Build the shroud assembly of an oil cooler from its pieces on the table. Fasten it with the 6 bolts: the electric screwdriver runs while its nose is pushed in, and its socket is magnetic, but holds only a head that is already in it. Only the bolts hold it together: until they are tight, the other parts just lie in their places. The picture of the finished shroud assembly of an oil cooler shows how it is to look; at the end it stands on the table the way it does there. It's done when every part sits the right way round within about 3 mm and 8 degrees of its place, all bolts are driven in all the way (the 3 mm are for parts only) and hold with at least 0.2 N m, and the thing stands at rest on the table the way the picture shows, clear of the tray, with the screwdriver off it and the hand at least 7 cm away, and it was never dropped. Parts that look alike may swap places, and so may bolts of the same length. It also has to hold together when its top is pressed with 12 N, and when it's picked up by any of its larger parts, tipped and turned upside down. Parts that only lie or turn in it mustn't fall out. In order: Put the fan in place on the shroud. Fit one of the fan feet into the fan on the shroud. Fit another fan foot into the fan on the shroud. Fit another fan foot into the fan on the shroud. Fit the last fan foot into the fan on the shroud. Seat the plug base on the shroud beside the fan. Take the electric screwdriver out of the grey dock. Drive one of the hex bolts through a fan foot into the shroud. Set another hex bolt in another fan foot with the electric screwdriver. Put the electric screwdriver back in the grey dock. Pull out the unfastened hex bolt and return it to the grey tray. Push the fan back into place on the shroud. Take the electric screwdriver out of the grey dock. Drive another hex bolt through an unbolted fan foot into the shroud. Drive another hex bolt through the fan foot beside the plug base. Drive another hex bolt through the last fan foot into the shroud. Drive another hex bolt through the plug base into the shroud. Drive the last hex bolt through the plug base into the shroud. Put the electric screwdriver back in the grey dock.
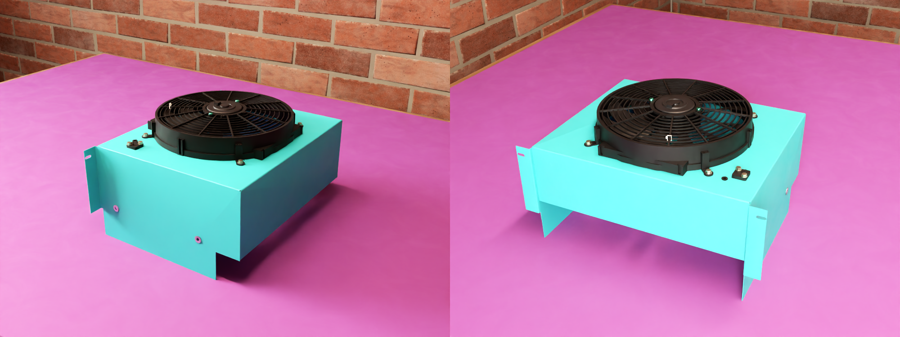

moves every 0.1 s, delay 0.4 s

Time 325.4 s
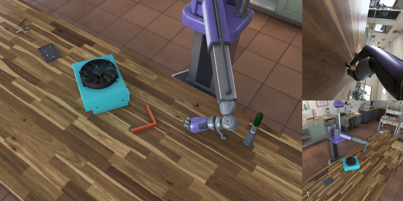C550 R543829484463558572410498455000t515535622i516561622m507537586r491531578l482532570e584789485

hold
hold
hold
hold
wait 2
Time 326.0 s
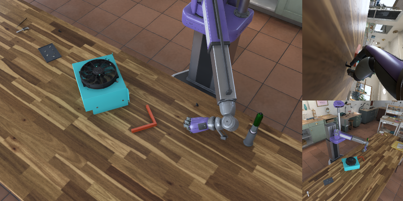C550 R543829484463558572411498455000t515535622i516561622m507537586r491531578l482532570e584789486

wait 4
Rt501501500i500501500
Rt500504500i500498499
Rt500505500i500498500
Ri499504501
Rt500504500
Rt500504500i500501500
Rt500505500i501496499
Ri500498500
Ri500502500
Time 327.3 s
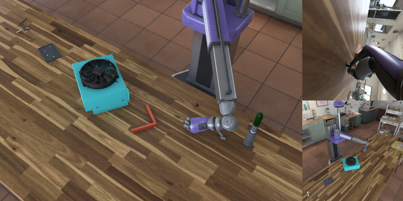C550 R543829484463558572411498455000t515539622i516563622m507537587r491531578l482532570e584789486

hold
Ri500499500m500499500
Ri501496499
Ri501495499
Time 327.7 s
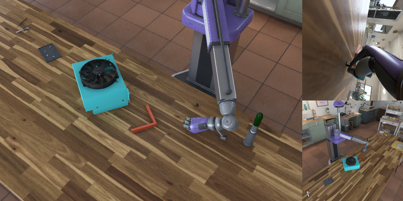C550 R543829484463558572411498455000t515540623i516562622m507538587r491531578l482532570e584789486

hold
Ri499504501
Ri499504501
Ri499500500
Ri501496499
hold
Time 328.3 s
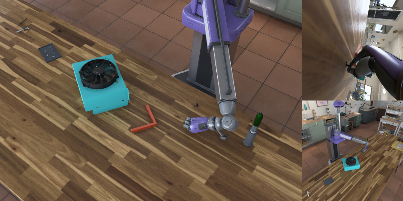C550 R543829484463559572411498455000t515540623i517558621m506538587r491531578l482532570e584789486

Ri501497500
Ri499505501
hold
Ri500501500
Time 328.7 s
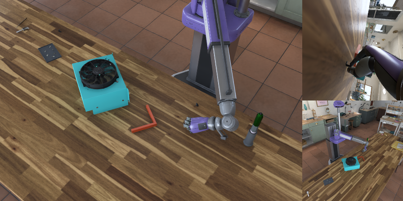C550 R543829484463558572411498455000t515540623i517558621m506538587r491531578l482532570e584789486

Ri501496499
Ri500497500
Ri499504501
Ri499504501
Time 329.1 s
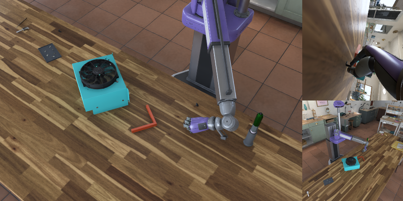C550 R543829484463558572411498455000t515540623i517560622m506538587r491531578l482532570e584789486

Ri500499500
Ri501496499
Ri501495499
hold
Ri500499500
Ri500499500
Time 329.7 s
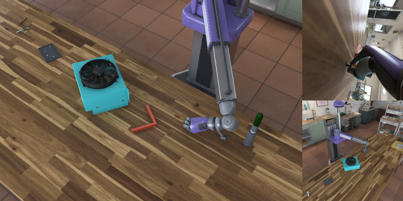C550 R543829484463558572411498455000t515540623i516561622m506538587r491531578l482532570e584789486

Ri500498500
Ri501496499
Ri500499500
Rt500509497i500496499m500498498r500500498l501500499
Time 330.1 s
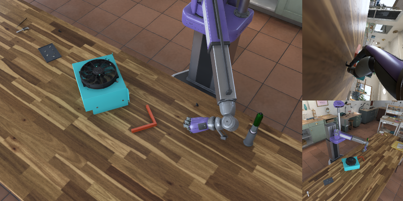C550 R543829484463558572411498455000t515540623i517558621m506538587r491531578l482532570e584789486

Rt501513495i501492498m500498496r500499496l501499496
Rl502499496
Rt501513495i501492498m500498496r500499496l502499496
Rm500498496r500499496l501499496
